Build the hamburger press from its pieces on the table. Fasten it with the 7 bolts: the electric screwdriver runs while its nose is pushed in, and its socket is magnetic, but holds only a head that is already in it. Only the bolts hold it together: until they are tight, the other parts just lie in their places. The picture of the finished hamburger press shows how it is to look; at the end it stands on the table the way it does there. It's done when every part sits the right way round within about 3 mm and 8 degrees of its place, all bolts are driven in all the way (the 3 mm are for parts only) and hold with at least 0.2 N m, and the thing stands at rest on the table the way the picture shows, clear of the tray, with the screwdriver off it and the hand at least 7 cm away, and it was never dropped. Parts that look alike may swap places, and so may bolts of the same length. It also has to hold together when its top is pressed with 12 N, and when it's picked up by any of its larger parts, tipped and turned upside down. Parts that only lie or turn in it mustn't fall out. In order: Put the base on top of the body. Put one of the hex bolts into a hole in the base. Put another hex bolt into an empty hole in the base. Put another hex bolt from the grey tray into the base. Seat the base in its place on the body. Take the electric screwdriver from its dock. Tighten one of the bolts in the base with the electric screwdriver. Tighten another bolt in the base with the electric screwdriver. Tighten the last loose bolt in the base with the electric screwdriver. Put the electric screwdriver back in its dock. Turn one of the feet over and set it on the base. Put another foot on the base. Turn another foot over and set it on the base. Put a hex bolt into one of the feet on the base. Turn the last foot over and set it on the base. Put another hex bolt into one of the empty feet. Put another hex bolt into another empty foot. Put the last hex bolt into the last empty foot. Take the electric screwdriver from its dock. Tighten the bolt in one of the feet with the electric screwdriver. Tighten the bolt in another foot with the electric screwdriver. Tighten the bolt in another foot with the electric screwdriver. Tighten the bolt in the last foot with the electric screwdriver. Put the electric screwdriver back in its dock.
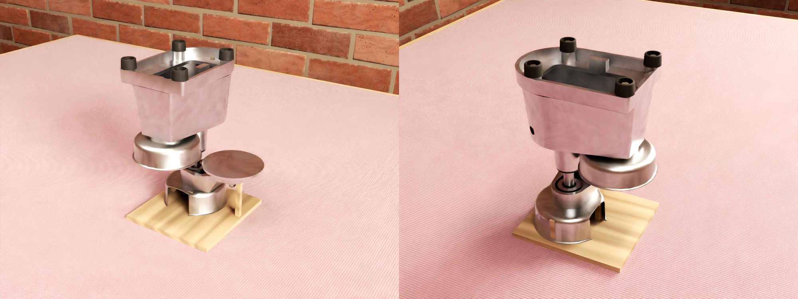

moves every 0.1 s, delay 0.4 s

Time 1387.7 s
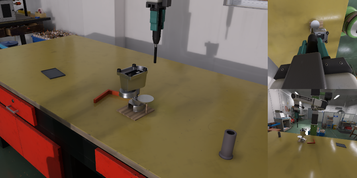C525 R527554497500600500440500420032e468508553

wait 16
R502500496
R509503488500499500500
R518506478
R525508470500499500500
R530510465500498500500
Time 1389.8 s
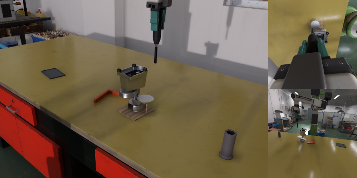C525 R527554496500600500440500420032e468508553

R533510462500498500500e542501473
R533509462500498499500
R532509462500497499500
R532510463
R533510462500498499500e534502465
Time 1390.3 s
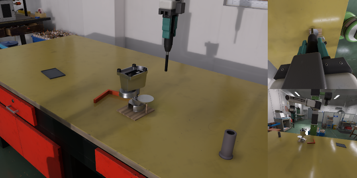C525 R540559481499600500443499418032e487510543

R533510462500498499500
R532510462500498499500
R532510463500498500500
R532510463500498500500e526501459
R531510463500498499500
